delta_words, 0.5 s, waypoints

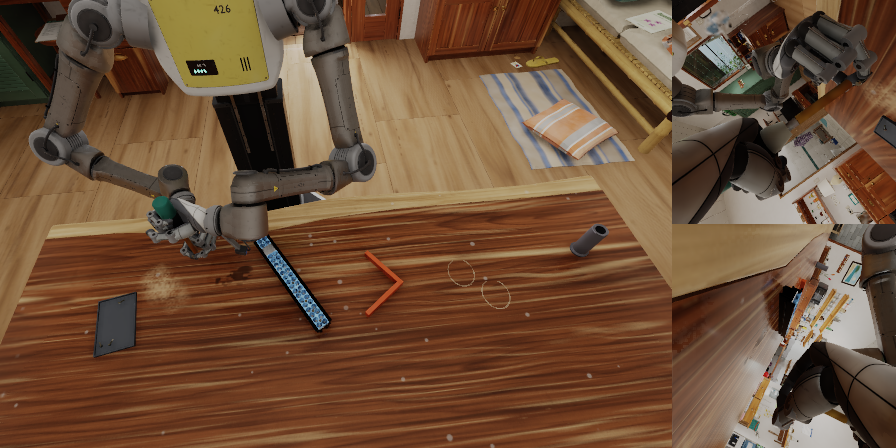R -385 783 432, -13 22 -97, 99 -2 -13, 0, tips 19 45 122, 20 56 123, 7 48 72, -11 45 64. L -426 627 396, -84 4 -54, 54 -4 -84, 0, tips 22 -64 116, 21 -41 73, 6 -39 73, -10 -37 66. Base. Camera 869, -2 83 56, 100 2 0

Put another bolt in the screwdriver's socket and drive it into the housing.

R left 1 up 3t498504498i500497499m500500500r500500500 L left 2 up 2 away 3 tipnear 4 ccw 5 tipleft 1t501493495i500493489m500490491r499492492 B500500500
